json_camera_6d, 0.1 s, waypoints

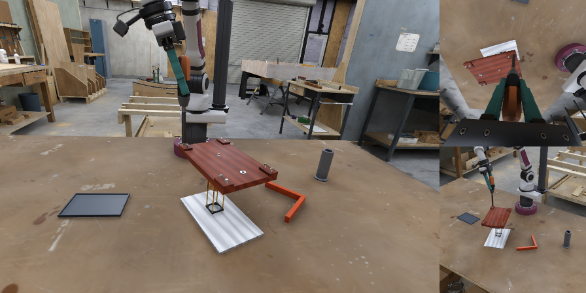R -85 -139 544, 28 86 43, -19 -39 90, 29. Camera 407, 7 -92 -38
{"arm": {"position": [-0.085, -0.139, 0.544], "rotation": [-0.941, 0.333, -0.057, -0.193, -0.392, 0.900], "gripper": 0.029}}

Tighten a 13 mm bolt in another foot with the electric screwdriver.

{"arm": {"position": [-0.084, -0.144, 0.542], "rotation": [-0.941, 0.333, -0.063, -0.199, -0.394, 0.898], "gripper": 0.000}}
